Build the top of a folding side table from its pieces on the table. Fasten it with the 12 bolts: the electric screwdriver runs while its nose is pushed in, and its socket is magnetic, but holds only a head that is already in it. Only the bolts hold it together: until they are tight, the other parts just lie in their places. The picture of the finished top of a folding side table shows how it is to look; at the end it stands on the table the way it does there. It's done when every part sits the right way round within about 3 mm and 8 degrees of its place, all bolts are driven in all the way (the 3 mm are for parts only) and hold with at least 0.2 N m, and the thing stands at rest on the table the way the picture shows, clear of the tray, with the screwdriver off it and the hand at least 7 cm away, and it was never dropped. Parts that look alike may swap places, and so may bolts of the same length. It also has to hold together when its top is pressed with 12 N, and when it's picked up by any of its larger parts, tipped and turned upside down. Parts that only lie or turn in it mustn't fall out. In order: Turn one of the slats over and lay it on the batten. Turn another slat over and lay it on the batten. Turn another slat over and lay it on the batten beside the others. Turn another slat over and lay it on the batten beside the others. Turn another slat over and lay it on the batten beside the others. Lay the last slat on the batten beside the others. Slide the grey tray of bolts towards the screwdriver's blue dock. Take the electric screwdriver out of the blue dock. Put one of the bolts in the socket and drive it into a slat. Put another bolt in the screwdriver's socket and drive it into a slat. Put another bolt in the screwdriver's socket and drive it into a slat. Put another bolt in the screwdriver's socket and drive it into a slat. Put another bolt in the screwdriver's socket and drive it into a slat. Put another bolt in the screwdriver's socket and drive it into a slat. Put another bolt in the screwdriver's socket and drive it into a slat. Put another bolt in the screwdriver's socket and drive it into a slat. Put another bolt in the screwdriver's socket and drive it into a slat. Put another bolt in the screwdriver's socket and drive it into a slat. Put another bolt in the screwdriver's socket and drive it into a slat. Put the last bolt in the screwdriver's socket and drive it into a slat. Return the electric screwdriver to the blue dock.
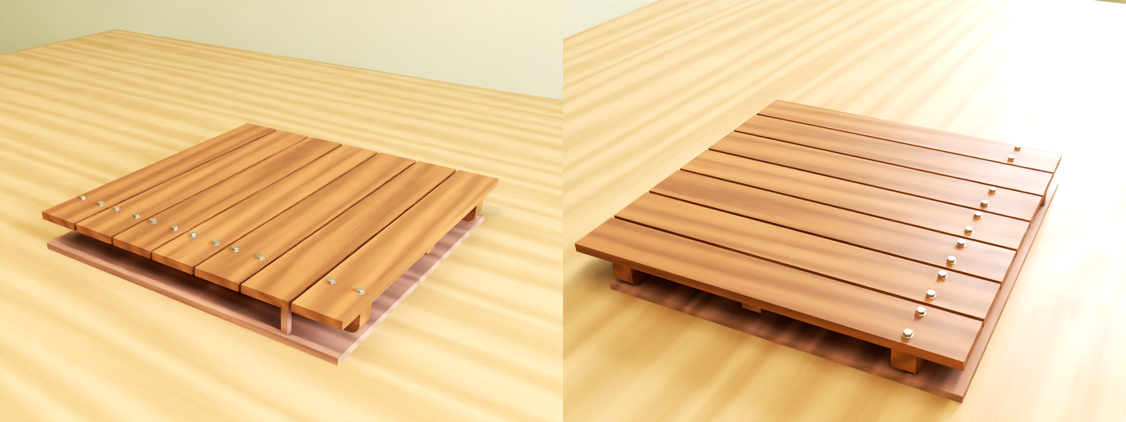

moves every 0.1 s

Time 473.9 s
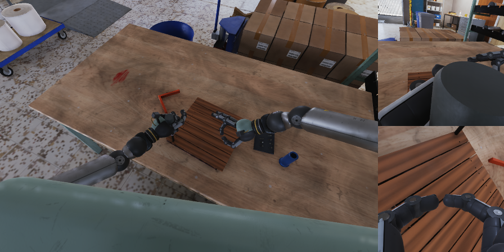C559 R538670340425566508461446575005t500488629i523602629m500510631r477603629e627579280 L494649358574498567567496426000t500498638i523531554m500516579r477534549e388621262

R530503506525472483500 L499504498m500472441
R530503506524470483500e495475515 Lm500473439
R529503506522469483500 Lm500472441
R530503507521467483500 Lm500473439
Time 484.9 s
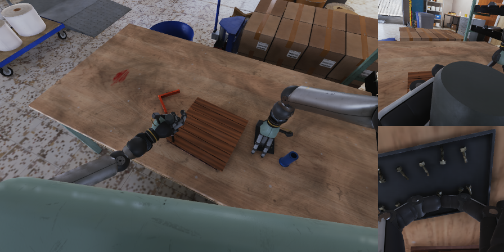C559 R591696349497600495461494408000t500491628i523587641m500505630r477586641e611576299 L494649358574497567567496426000t500497638i523531554m500516579r477534549e388621262

Rm500495498 Lm500472441
R500499500 L500503499m500473439
R500495500 L500501499m500472441
R501487501 L499496499m500473439
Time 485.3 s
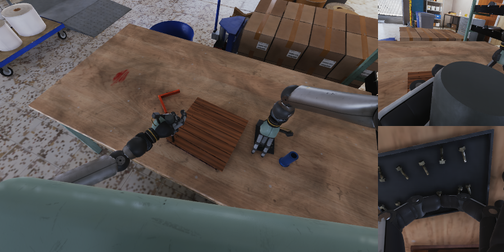C559 R591696348497600494461494408000t500491628i523584642m500505630r477584642e612575298 L494649358574498567567496426000t500497638i523531554m500516579r477534549e388621262

R501479500i500496502r500496502 L499491498m500472441
R498474500502507502500i500497501 L501484498m500473439
R493472499503518507500r500498501 L503475499m500472441
R490475500504527511500i500498501 L508475501m500473439
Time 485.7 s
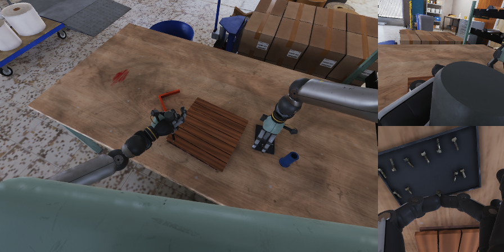C559 R590685349493600498450495414000t500491628i523578645m500505630r477579645e619570293 L495643357574496567567496426000t500497638i523531554m500516579r477534549e387619261

R488483501504533515500t500503498 L517477504m500472441
R486488502502537517500 L525479506m500473439
R486489503500538519500 L530483507m500472441
R486490503498536520500 L530484508m500473439
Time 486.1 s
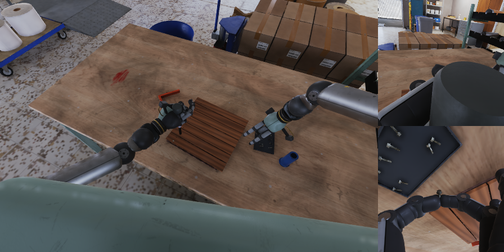C559 R584679350471595511415480451000t500491628i523578645m500505630r477578645e628573281 L504635360574496567567496426000t500497638i523531554m500516579r477534549e392623265

R486490502496534521500e512509478 L529485507m500472441e520509517
R485489502494534523500 L529485507m500473439
R485489502492533524500 L529485507m500472441
R485490502490532525500 L530484507m500473439
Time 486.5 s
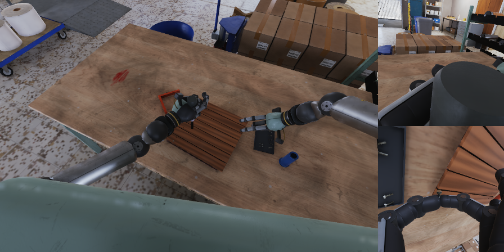C559 R577674352450583523414449500000t500491628i523578646m500505630r477578645e633577271 L518629364574495567567496426000t500497638i523531554m500516579r477534549e401627272

R485490502489530525500m500496498 L529484508m500472441
R485490502487529526500 L529485508m500473439
R485490502485527528500 L529485507m500472441
R485490502484525529500 L529485507m500473439e526503518
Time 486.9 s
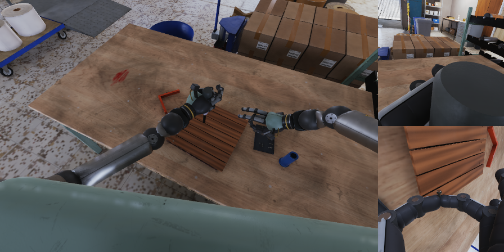C559 R570669354433566534449426544000t500491628i523578646m500505630r477578645e634584263 L531622368574496567567496426000t500497638i523531554m500516579r477534549e413631278

R484490502483524530500 L530485507m500472441
R484490502482521529500 L528485507m500473439
R484490502480519531500e493519493 L528485507m500472441
R484490503479517531500 L526486507m500473439
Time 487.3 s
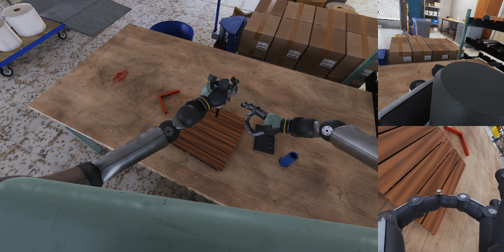C559 R563665356420543543502432573000t500491628i523578646m500505630r477578645e632592258 L544617371574496567567496426000t500497638i523531554m500516579r477534549e425631284

R484491503479514531500 L524487506m500472441
R483490502478512533500 L522488505m500473439
R484491502478510532500 L519488505m500472441e519496514
R484492503480507529500 L517490504m500473439
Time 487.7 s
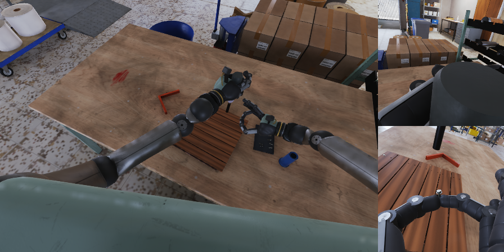C559 R558661357414521547538465585000t500491628i523578646m500505630r477578645e627603255 L553612374574496567567496426000t500497638i523531554m500516579r477534549e435631289

R483492504483504525500 L514492503499500501500m500472441
R482494506488503518500 L510496502m500473439
R482498507494502508500 L504502501m500472441
R483499507498500503500 L500505499m500473439
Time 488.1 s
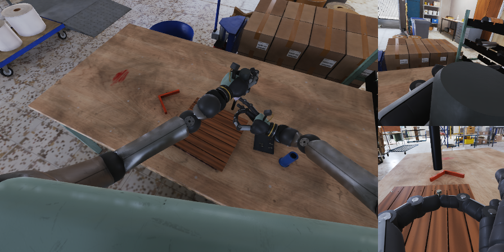C559 R551658360413504550550499587000t500491628i523578646m500505630r477578645e620611255 L559610376574496567567496426000t500497638i523531554m500516579r477534549e439630291

R488499505500500501500 L499504499m500472441
R493499502 L499502499m500473439
R497499500m500497498 Lm500472441
Lm500473439
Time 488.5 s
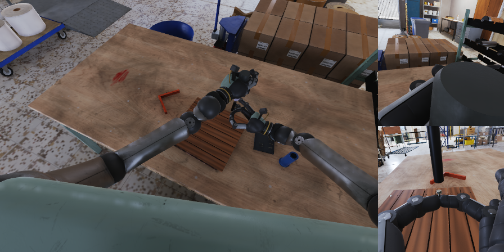C559 R547658362413503550550500587000t500491628i523578646m500505630r477578645e618612257 L559612376574496567567496426000t500497638i523531554m500516579r477534549e440630291

Lm500472441
Lm501473439
Lm500472441
Lm501473439
Lm500472441
Lm501473439
Lm500472441
Lm501473439
Lm500472441
Lm501473439
Lm500472441
Lm501473439
Lm500472441
Lm501473439
Lm500472441
L499502499m501473439
Rm500497499 L499505498499501500500m500472441
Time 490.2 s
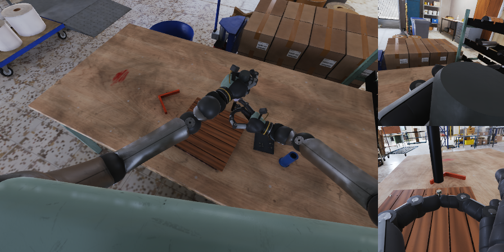C559 R547658362413503550550500587000t500491628i523578646m500505630r477578645e618612257 L559613376574496567567496426000t500497638i523531554m500516579r477534549e440630291

L499506497499502500500m501473439
Rt500504498m500496499 L499505498m500472441
Rt500504497 L500504499500501501500m501473439
L500503499m500472441
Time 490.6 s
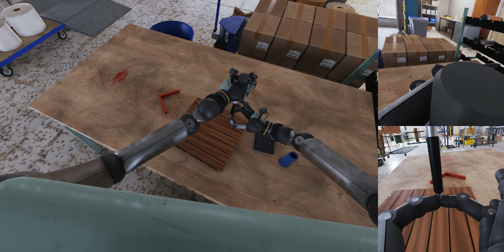C559 R547658362413503550550500587000t500491628i523578646m500505630r477578645e618612257 L560616375575496566565496424000t500497638i523531554m500516579r477534549e439630290

R499498499m500496498 L500502498m501473439
L500501497m500472441
L500499498m501473439
L499499500m500472441
